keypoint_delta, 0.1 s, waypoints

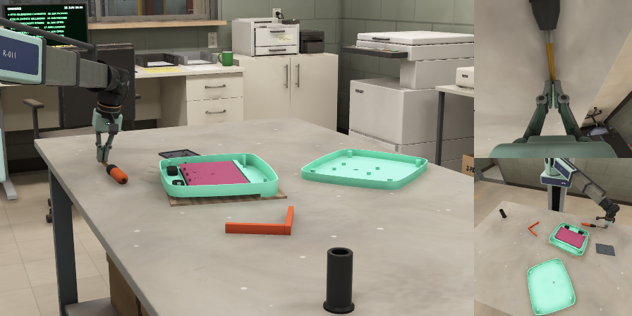R -385 444 1889, -21 97 14, -91 -14 -39, 2. Base. Camera 473, 0 23 97, 100 1 0

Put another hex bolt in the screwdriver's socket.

R501500500510501505485497494 B500500500
